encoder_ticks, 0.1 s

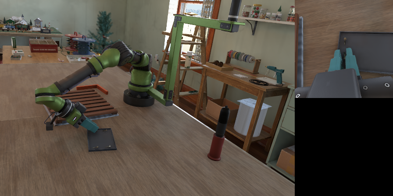R joints -47 70 -41 63 -6 142 129, 331 253 25, -76 1 -66, 1 100 1, 12. Camera 584 1042 476, -49 -80 -36, -87 48 11
1512,2849,1580,2765,1981,3665,3520,12

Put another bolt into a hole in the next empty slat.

1511,2854,1578,2764,1987,3661,3521,0
